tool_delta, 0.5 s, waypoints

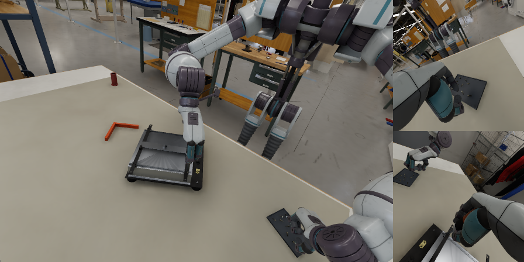R 50 464 473, -1 100 5, 13 6 -99, 20, tips 22 35 153, 34 75 155, 9 76 154. L 420 598 272, 1 100 5, -20 5 -98, 2, tips 24 -42 133, 27 -75 135, 9 -54 93. Base. Camera 652, 9 60 79, 99 -15 0

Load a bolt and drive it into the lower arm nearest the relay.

R502500501500500500485t504524492i497484494m500493497 L500500500500500500501t500500500i500500500m500500500 B500500500
